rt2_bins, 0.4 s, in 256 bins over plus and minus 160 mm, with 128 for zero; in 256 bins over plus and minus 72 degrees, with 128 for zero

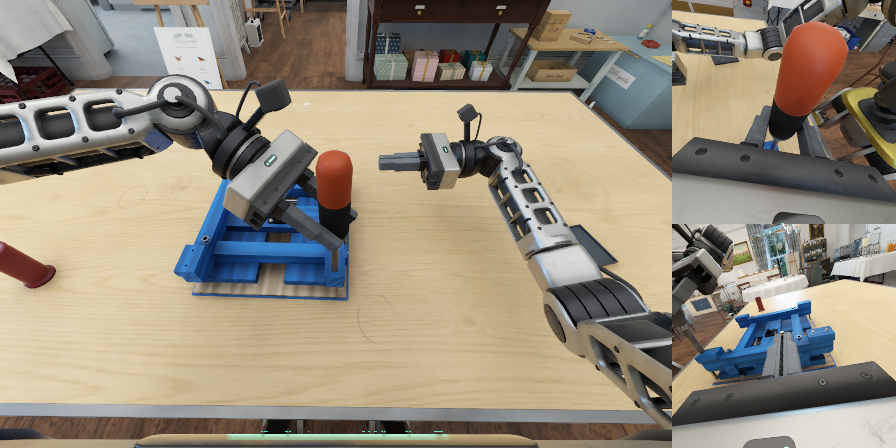R 513 -93 132, 1 100 -6, 100 -1 0, 2. L 307 -3 200, -37 -79 -49, -91 42 0, 36. Base. Head 0 52. Camera 115 0 452, 62 0 -79, 0 -100 0

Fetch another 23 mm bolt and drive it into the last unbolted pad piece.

0 128 128 128 128 128 128 255 128 128 127 128 128 128 194 128 128 128 128 128
